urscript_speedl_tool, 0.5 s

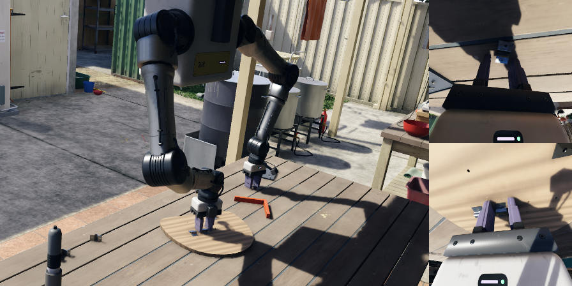R 66 773 1486, 0 100 0, 87 0 49, 28. L 272 787 1960, 1 100 0, -77 0 -63, 36. Base. Camera 801, 4 30 95, 99 -13 0

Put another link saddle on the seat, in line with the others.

speedl(in_tool([0.000, 0.000, -0.002, 0.00, 0.00, 0.00]), a=5) # right
rq_move(179) # right
speedl(in_tool([0.000, 0.000, -0.003, 0.00, 0.00, 0.00]), a=5) # left
rq_move(255) # left
set_base([0.000, 0.000, 0.000])
